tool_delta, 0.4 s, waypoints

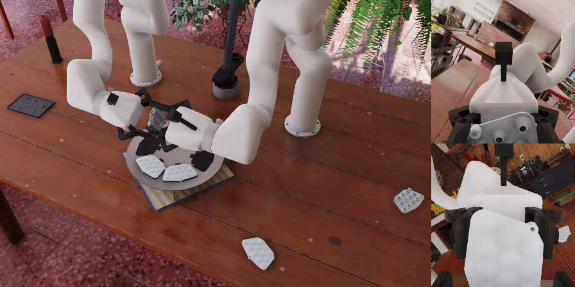R -186 791 896, 90 -1 -45, -38 50 -78, 80. L -158 760 862, -90 0 44, 38 -50 78, 61. Camera 1015, 0 70 71, 100 0 0

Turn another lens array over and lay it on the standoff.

R500501507500500500500 L500500500500500500491
